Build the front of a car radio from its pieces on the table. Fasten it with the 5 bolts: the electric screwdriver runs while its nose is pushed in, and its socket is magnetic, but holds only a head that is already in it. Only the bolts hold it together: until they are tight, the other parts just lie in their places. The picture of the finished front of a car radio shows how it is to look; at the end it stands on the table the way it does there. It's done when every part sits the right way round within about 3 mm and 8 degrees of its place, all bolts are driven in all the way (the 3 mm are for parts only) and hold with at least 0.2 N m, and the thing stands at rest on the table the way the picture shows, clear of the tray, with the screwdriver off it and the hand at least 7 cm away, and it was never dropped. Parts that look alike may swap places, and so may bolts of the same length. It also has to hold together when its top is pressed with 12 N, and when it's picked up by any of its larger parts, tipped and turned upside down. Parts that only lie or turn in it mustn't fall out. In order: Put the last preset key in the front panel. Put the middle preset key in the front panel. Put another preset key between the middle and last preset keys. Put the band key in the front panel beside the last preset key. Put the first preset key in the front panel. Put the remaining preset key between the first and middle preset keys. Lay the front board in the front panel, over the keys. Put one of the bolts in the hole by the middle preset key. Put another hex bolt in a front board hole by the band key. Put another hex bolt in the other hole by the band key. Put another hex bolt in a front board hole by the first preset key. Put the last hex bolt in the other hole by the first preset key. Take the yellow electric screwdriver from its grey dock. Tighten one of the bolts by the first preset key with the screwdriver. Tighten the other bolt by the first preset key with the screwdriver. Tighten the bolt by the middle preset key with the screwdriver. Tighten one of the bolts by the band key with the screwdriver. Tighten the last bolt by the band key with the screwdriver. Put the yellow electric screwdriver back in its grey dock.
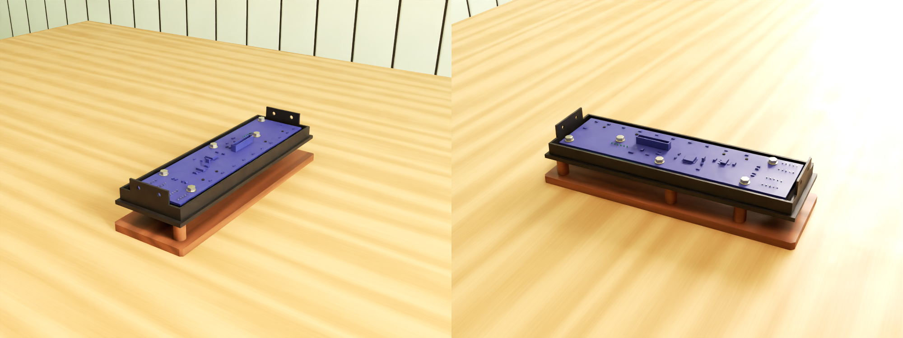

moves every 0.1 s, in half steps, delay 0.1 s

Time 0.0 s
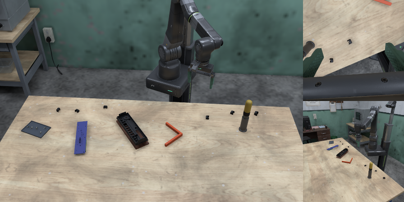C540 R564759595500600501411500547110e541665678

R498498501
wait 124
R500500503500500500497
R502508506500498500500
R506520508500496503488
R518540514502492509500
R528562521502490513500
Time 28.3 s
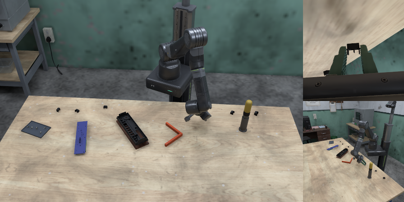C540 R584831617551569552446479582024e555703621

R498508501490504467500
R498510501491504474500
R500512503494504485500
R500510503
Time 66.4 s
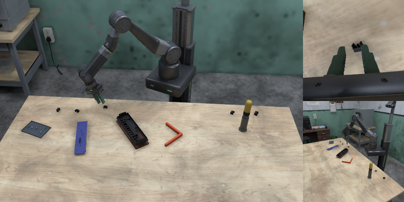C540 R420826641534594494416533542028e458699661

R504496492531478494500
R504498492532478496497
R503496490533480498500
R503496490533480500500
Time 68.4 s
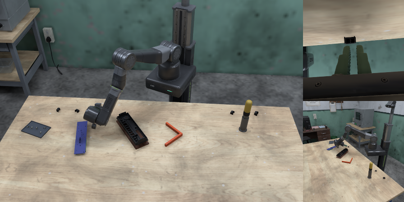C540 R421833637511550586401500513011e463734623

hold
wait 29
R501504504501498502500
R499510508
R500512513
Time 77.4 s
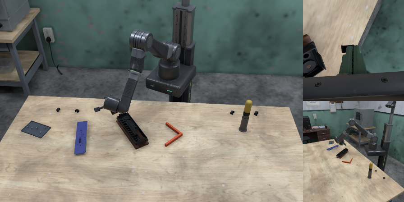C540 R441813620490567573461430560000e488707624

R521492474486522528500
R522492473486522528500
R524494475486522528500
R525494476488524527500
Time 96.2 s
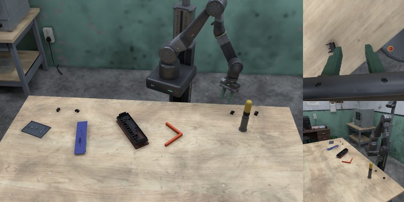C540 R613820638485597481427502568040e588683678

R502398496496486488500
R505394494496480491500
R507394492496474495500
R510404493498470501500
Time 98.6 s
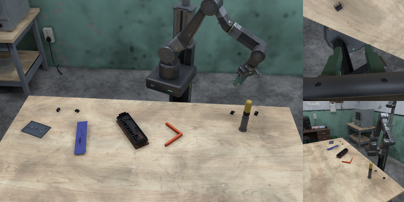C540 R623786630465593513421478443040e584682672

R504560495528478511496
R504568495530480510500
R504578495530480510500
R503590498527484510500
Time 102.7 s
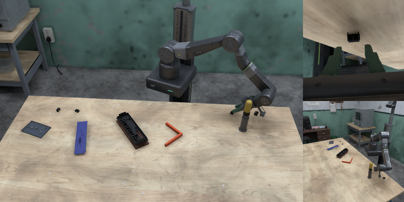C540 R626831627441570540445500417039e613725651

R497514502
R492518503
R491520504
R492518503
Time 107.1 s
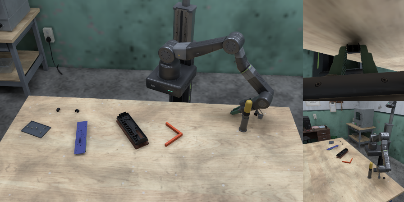C540 R624837628441571539444500417024e614728651

R500474500
R501470502
R500470503
R498468501
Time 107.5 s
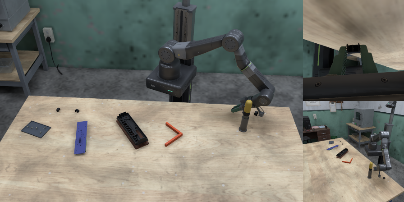C540 R625831628441571539445500417024e613724652

R498468501
R498466501
R497466500
R497462500499500498500
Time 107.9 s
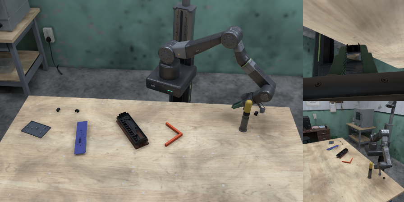C540 R625824628441571539445500417024e611720653

R498456501499500496500
R498446501501498492500
R499436498500498487500
R498424497500498483500
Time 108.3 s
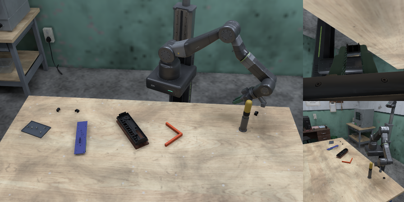C540 R625814628445574539445503416024e607712655

R496416498502496479500
R496410501502494473500
R498412501504492469500
R497422500505490466500
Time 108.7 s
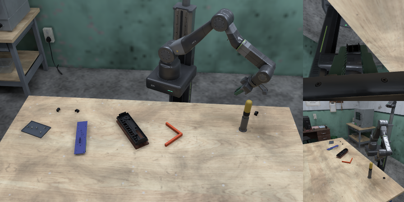C540 R624796628458582538450513415024e596697659

R497434500507490465500
R498444501507488465500
R498450501505486464500
R497454502504486465500
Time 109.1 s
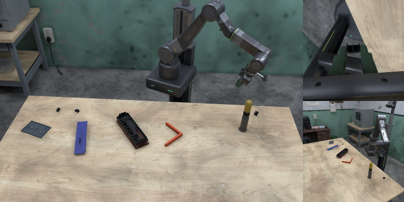C540 R624782628477589539463529412024e583685664

R497458502504486465500
R498464501504484465500
R498468501502484466500
R497474500501484464500
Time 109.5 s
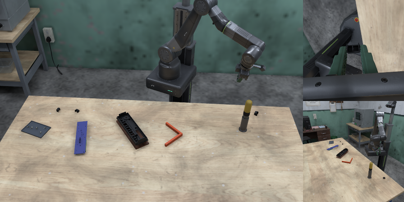C540 R624774628497592540483539409024e573678667

R497478500499484466500
R497482500499484466500
R500488500497484465500
R500492500497484465500
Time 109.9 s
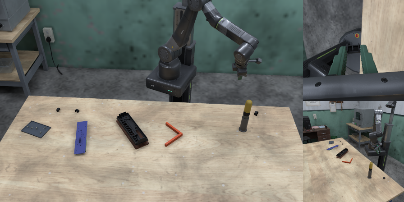C540 R624769628516590540505540408024e565673670

R498496501495482466500
R497502500494484465500
R498510501492484466500
R498516501490484467500
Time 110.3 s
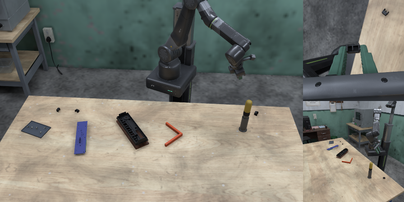C540 R624770628535585539526532409024e559671671

R498526501489486466500
R497538500488486467500
R497552500486486468500
R497572500484488469500
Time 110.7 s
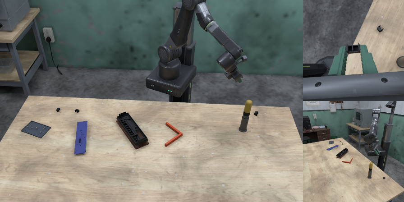C540 R624777628551577537542515411024e557671669

R496590501484488472500
R494598502487490480500
R495602504490494487500
R496604505495496494500
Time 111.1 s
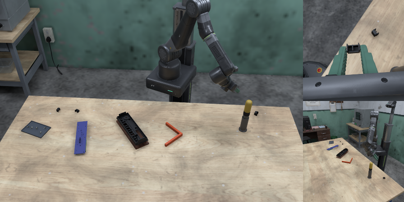C540 R624796628562570534550498413024e562677658

R498604504498496497500
R498606501501496502500
R498604501504498505500
R500598500504500505500
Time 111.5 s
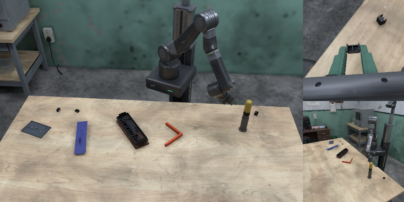C540 R624820628562570536553497415024e571690643

R498584501502500503500
R497554500501500502500
R500526500
R500508500
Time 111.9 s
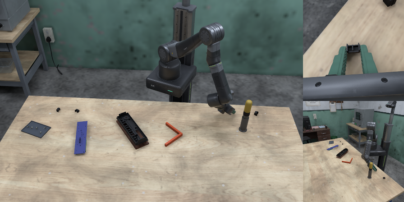C540 R624836628560570537553500415024e578704633

hold
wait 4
R498500501
R500502500
R500504500
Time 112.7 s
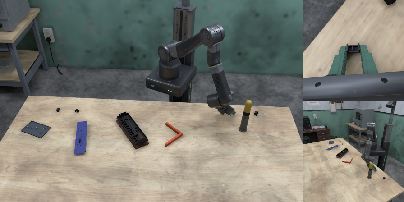C540 R624836628560570537553500415024e579705632

R500506500
R498506501
R498504501
hold
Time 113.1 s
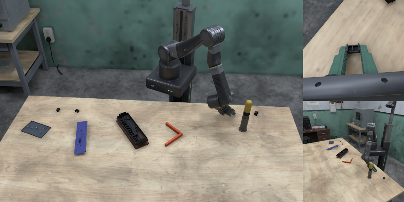C540 R625838627560570537553500415024e579706631

R498500501500500500515
hold
hold
hold
hold
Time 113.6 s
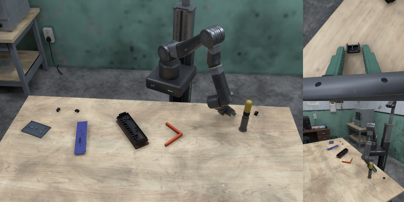C540 R625838627561570538553500415039e579706631

hold
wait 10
R497490500
R493478498
R493470498498498504497
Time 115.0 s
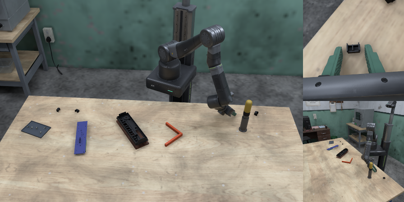C540 R624837627561570537553500415039e579705631

R497466500495496514507
R501466504492494523490
R504472509490494530500
R507480510486494535489
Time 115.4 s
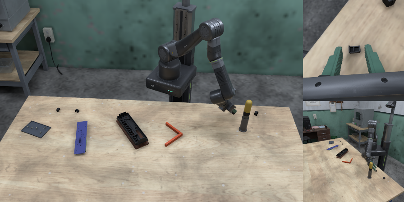C540 R624830627553577537555503416037e578698638

R507484510483496535500
R507488510482498533494
R506494511480500533500
R506500511476500531495
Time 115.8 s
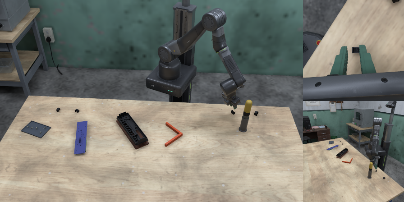C540 R625827629530591529556508418020e584692652

R506504511474502529500
R506510511475502526495
R507514510472502523500
R502518506478504517500
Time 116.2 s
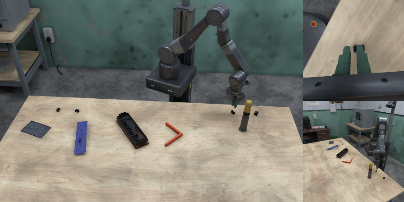C540 R626828631509599512554505416010e591691663

R497520500486502508500
R492518496
hold
hold
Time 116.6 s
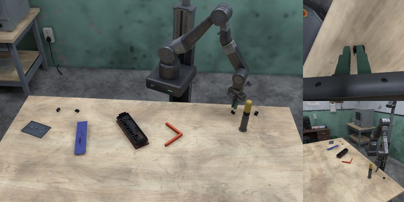C540 R627832632500600500553500415010e596693666

hold
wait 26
R496500498
R494504495
R491506494
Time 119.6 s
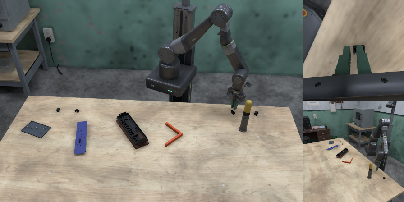C540 R626833631501600500553500415010e596693666

R491506494
R492506496
R492506496
R493506498
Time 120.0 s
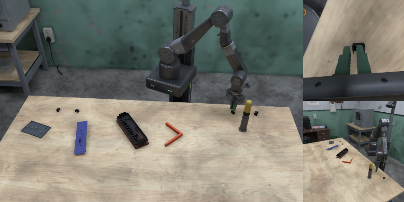C540 R625834630501600500553500415010e596694665

R497504500
R498504501
R498504501
R497506500
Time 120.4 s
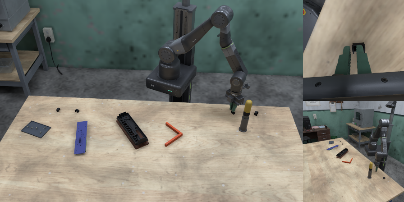C540 R624835630501600500553500415010e596695664

R499506498
R499506498
R497498500
hold
hold
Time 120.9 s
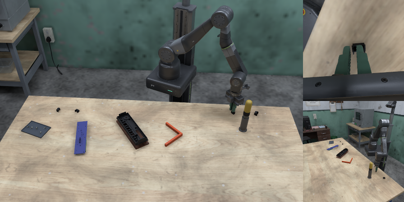C540 R624836630501600500553500415010e597695664

R498500501
hold
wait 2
R500500500
R500500500501500502490
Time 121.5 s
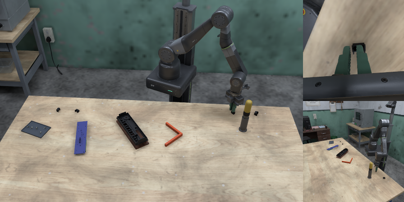C540 R624836630501600500553500415010e597695664

hold
hold
hold
R497502502500500500500
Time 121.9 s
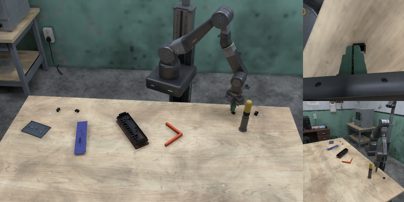C540 R624836630500600500553500415001e597695664

hold
R498500501
R498494501
R498488501
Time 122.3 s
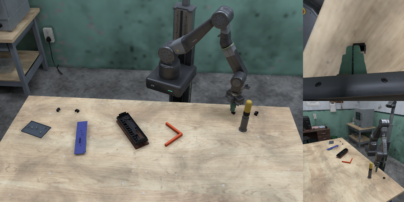C540 R624836630500600500552500415001e597695664

R496480501
R497482500
hold
R498498501
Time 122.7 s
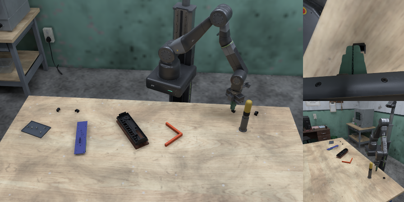C540 R624833630500600500553500415001e595693665

hold
hold
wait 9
R498492501
R498480501
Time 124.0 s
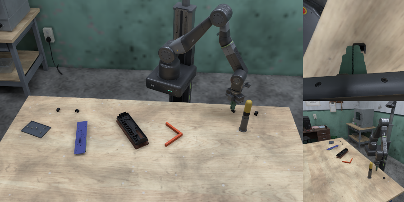C540 R624832630500600500553500415001e595693665

R489466498500502500500
R474454495500506500500
R446454488501512502500
R421460481502516503500
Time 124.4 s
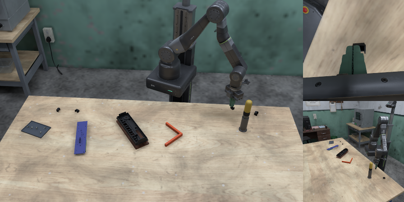C540 R620825629500600500550500413001e590688667

R405468476504520505500
R396472475504524505500
R395474473502526503500
R396476470502528503500
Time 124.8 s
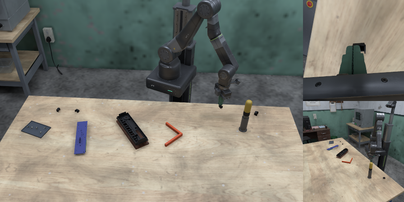C540 R599818624497600503535504406001e577681664

R397476469501528504500
R397478472501530504500
R396478475501532502500
R396480478501532502500
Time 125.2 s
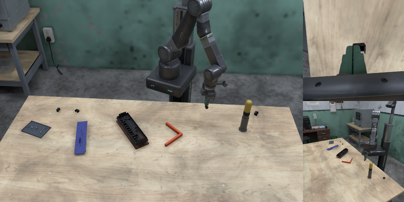C540 R577813618496600505513506401001e564676661

R395482476500532503500
R392486476500534503500
R394490474500536500500
R395494476500538500500
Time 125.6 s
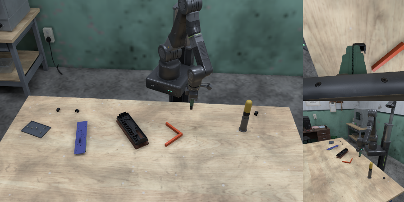C540 R554809613498600507488506401001e551673659

R396496475500536503500
R398496474500536503500
R397496472498536501500
R394498472498536501500
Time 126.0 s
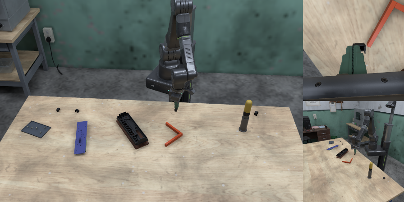C540 R532809607500600507461507408001e540673655

R392502473498536501500
R392504473498534501500
R391506471497532502500
R392510473497532502500
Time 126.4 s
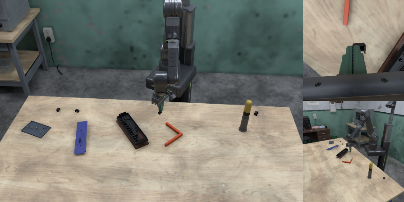C540 R509809601502600506439506421001e528675650

R394512474497530502500
R394514474497528502500
R395516476497528502500
R398516474497526502500
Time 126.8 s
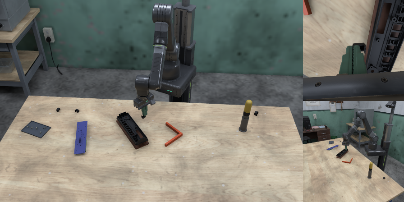C540 R486812595502600504422504437001e516680644

R409520475497522502500
R424526482497518502500
R449532488497512502500
R475536494
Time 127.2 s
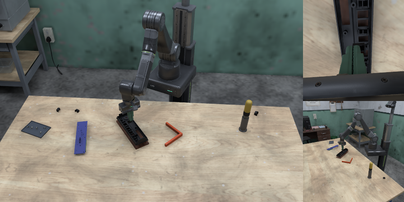C540 R467817590502600502413502450001e504687638

R494530499498502501500
R501520502
R501508502
hold
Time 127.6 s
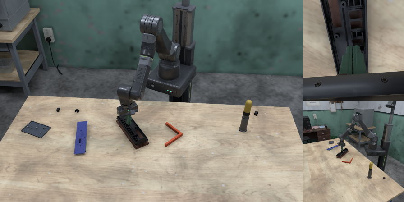C540 R466823590501600501413502451001e501691634

R501500502
hold
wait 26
R501502502
R501506502
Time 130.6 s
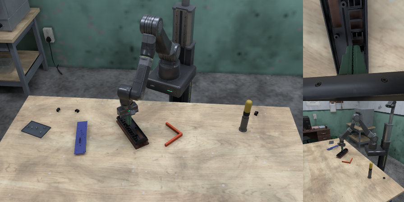C540 R466823590501600501413502451001e501691633

R502510503
R501510504500498500500
R500508503
R501508502
